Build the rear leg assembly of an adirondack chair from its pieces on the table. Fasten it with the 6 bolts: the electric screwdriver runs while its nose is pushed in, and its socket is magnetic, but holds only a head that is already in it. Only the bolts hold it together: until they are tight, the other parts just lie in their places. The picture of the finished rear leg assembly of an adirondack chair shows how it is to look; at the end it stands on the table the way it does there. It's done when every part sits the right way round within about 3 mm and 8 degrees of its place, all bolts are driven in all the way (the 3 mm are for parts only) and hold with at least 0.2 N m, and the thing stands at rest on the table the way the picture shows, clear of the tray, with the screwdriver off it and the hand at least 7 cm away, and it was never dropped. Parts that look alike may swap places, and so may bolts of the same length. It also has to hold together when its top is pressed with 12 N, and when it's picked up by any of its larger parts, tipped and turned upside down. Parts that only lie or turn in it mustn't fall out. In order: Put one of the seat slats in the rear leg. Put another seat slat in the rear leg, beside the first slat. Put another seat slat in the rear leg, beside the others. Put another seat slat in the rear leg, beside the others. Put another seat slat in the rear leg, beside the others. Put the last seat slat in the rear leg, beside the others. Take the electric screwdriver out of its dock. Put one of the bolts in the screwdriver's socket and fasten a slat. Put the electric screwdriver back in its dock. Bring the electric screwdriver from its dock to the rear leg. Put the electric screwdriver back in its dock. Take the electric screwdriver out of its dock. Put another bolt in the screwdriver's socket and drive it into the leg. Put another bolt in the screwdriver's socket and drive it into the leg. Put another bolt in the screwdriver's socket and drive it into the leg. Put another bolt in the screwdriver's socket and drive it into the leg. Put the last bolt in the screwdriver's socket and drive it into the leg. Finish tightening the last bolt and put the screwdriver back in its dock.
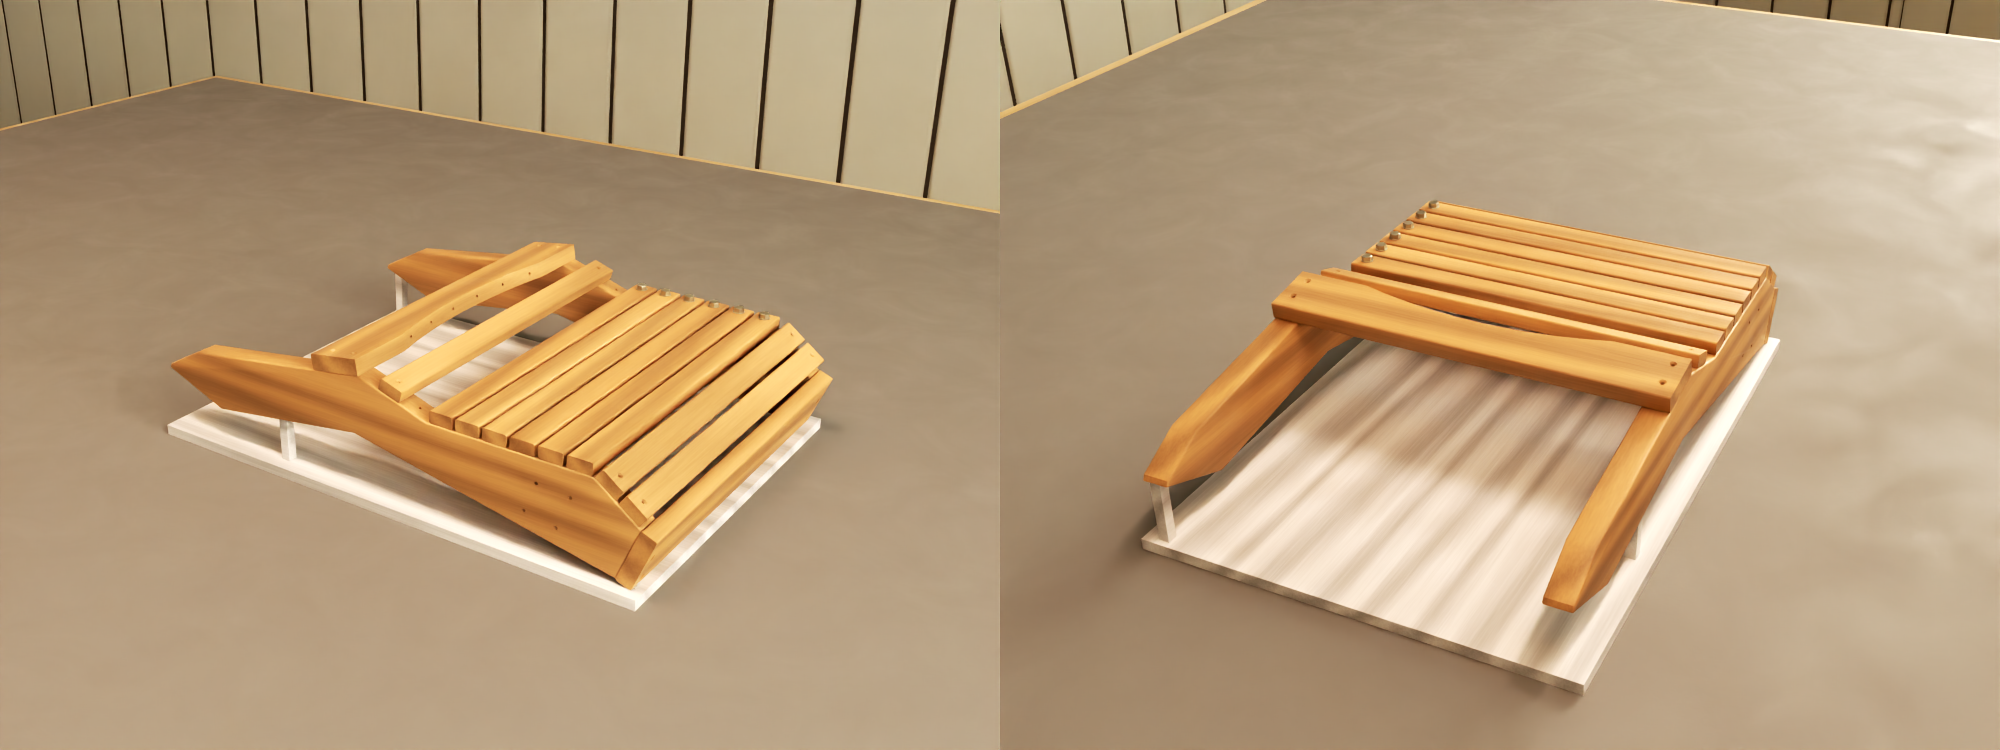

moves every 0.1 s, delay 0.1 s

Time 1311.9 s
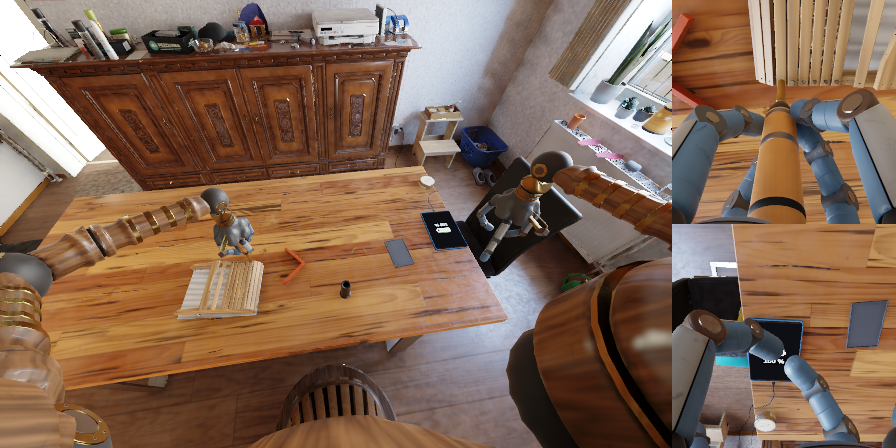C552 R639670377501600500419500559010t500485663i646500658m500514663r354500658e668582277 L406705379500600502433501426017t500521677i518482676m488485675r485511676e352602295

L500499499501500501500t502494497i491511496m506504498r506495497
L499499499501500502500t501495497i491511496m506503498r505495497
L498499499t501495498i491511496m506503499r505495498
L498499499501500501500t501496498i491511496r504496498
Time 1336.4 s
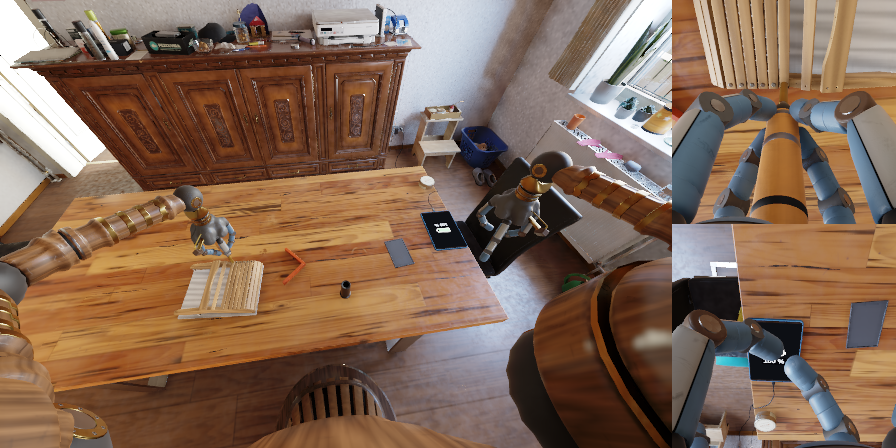C552 R639670377501600500419500559010t500485663i646500658m500514663r354500658e668582277 L387705379502600498433500426023t500521679i523500679m500478679r480500678e347599290

Lt501478487
Lt501478487
Lt501478487
Lt501478487
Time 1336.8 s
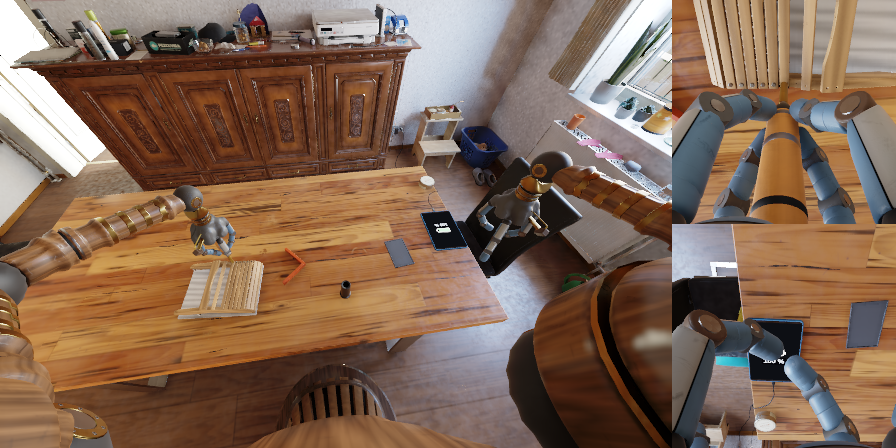C552 R639670377501600500419500559010t500485663i646500658m500514663r354500658e668582277 L387705379502600498433500426023t500521679i523500679m500478679r480500678e347599290

Lt501478487
Lt501478487
Lt501478487
Lt501478487
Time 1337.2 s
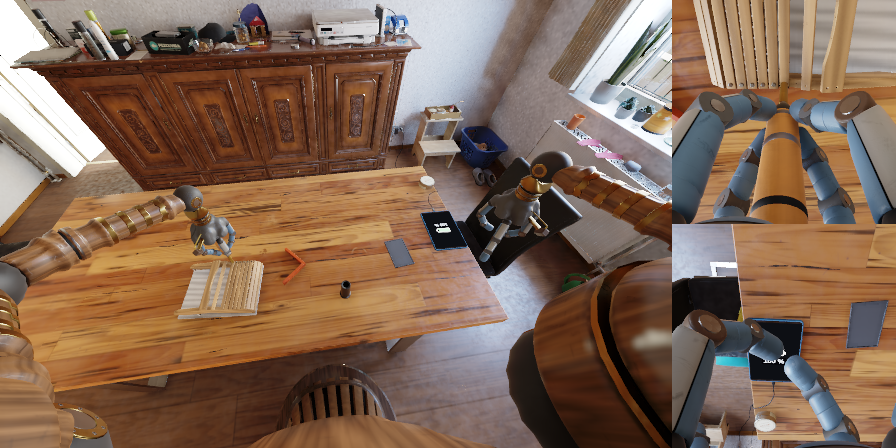C552 R639670377501600500419500559010t500485663i646500658m500514663r354500658e668582277 L387705379502600498433500426023t500521679i523500679m500478679r480500678e347599290

Lt501478487m501532480
Lt501478487
Lt501478487
Lt501478487
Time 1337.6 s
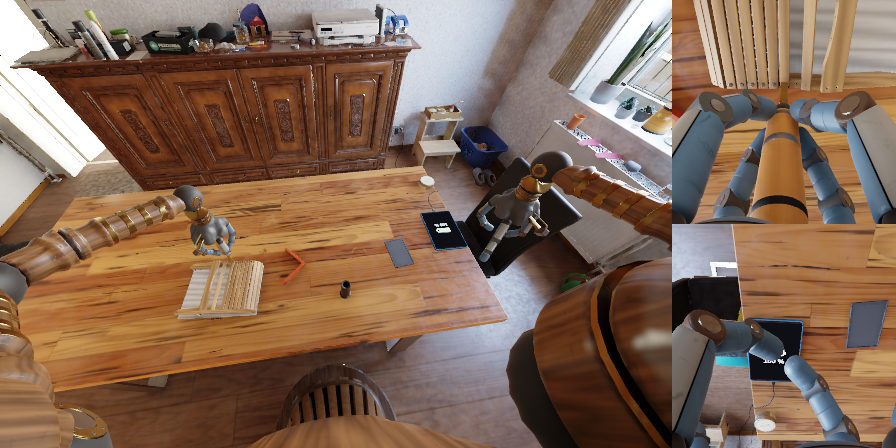C552 R639670377501600500419500559010t500485663i646500658m500514663r354500658e668582277 L387705379502600498433500426023t500521679i523500679m500478679r480501678e347599290

Lt501478487r528501482
Lt501478487
Lt501478487
Lt501478487
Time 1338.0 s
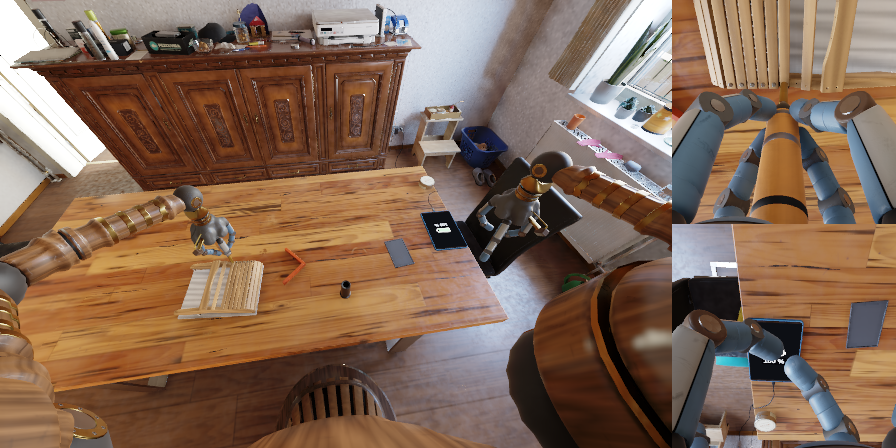C552 R639670377501600500419500559010t500485663i646500658m500514663r354500658e668582277 L387705379502600498433500426023t500521679i523500679m500478679r480500678e347599290

Lt501478487
Lt501478487
Lt501478487
Lt501478487
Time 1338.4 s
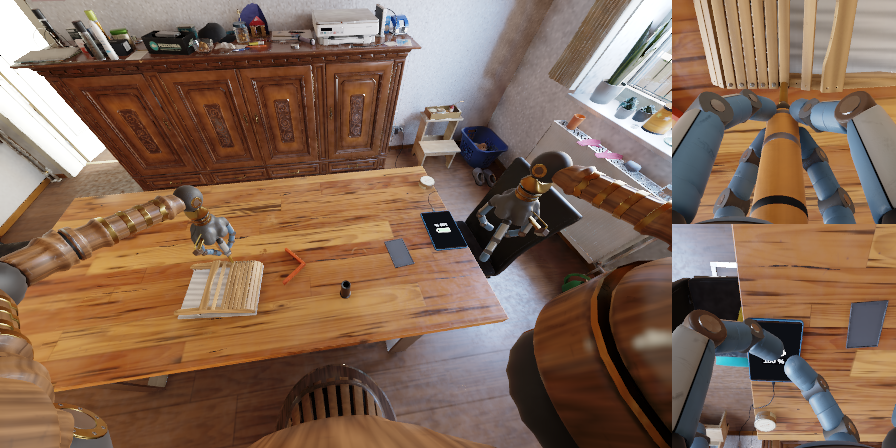C552 R639670377501600500419500559010t500485663i646500658m500514663r354500658e668582277 L387705379502600498433500426023t500521679i523500679m500478679r480500678e347599290

Lt501478487
Lt501478487
Lt501478487
Lt501479488i470500482m502530481r527501483
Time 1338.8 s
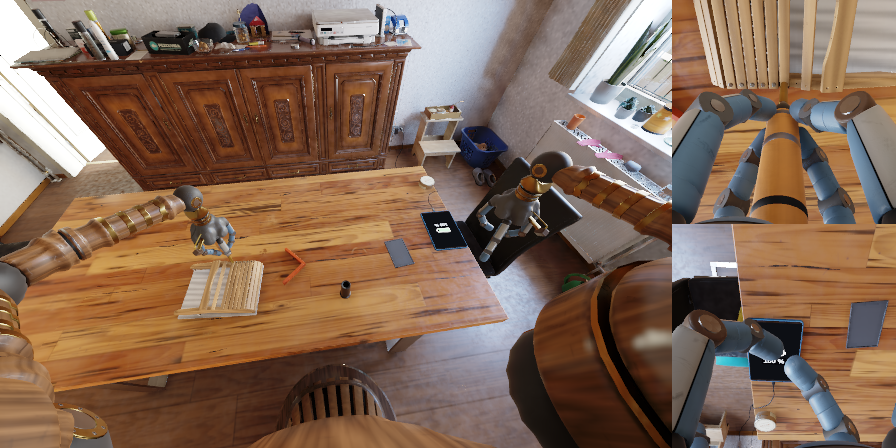C552 R639670377501600500419500559010t500485663i646500658m500514663r354500658e668582277 L387705379502600498433500426023t500521679i523500679m500478679r480500678e347599290

L499501499t501481489i473500484m502527483r524501485
L499503498t501483490i475501485m502525485r522501487
L499513498t501484491i476501486m502524486r520501488
L499521499t501484492i477501487m502523487r519501489
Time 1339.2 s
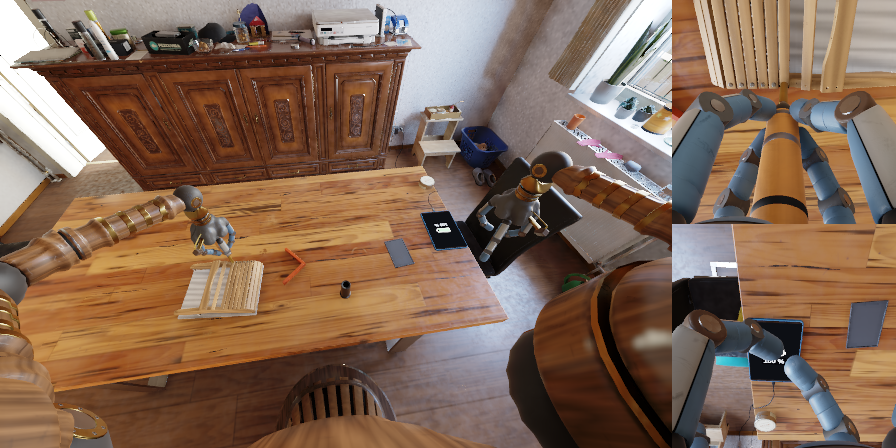C552 R639670377501600500419500559010t500485663i646500658m500514663r354500658e668582277 L387705379502600498433500426024t500521679i523499679m500478679r480500678e347599290

L499518499t501485492i478501488m502522488
L499515498i479505489m505520489r518495490
L500505497
L500496497i483514491m512516491e499495502
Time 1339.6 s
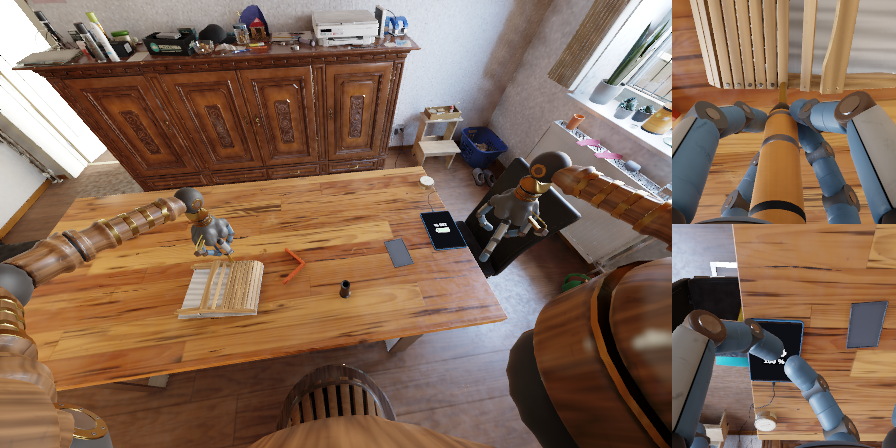C552 R639670378500600501419500559010t500485663i646500658m500514663r354500658e667582279 L385707380502600499434500425019t500521679i520486677m488483676r484512675e347601291

L500495497r514490492
Lt500486493i481511490m508517491r513491493
L501499496
Li481510490m507517490r513492493
